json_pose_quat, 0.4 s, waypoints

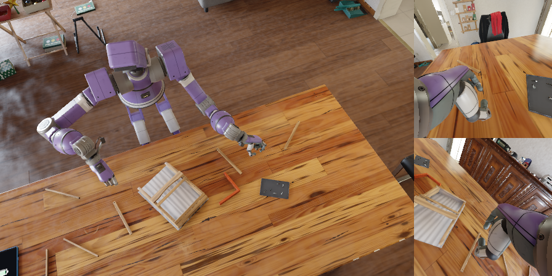R 483 -300 1023, 0 0 -100, 97 26 0, 14, tips 18 27 107, 17 67 108, 6 44 74, -10 40 66. L 562 434 825, 42 3 -90, 7 -100 0, 13, tips 18 -27 106, 18 -66 108, 6 -43 74, -10 -40 66. Base. Camera 1302 -73 2397, -51 16 -84, 40 91 -7
{"right": {"position": [0.483, -0.300, 1.023], "rotation": [0.002, -0.609, -0.793, -0.001], "gripper": 0.014, "thumb": [0.018, 0.027, 0.107], "index": [0.017, 0.067, 0.108], "middle": [0.006, 0.044, 0.074], "ring": [-0.010, 0.040, 0.066]}, "left": {"position": [0.562, 0.434, 0.825], "rotation": [0.008, -0.975, -0.036, -0.218], "gripper": 0.013, "thumb": [0.018, -0.027, 0.106], "index": [0.018, -0.066, 0.108], "middle": [0.006, -0.043, 0.074], "ring": [-0.010, -0.040, 0.066]}, "base": [0.000, 0.000, 0.000]}

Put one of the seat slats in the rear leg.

{"right": {"position": [0.483, -0.300, 1.024], "rotation": [0.003, -0.609, -0.793, -0.001], "gripper": 0.013, "middle": [0.006, 0.043, 0.073], "ring": [-0.010, 0.041, 0.065]}, "left": {"middle": [0.006, -0.043, 0.073], "ring": [-0.010, -0.040, 0.065]}, "base": [0.002, -0.064, 0.057]}
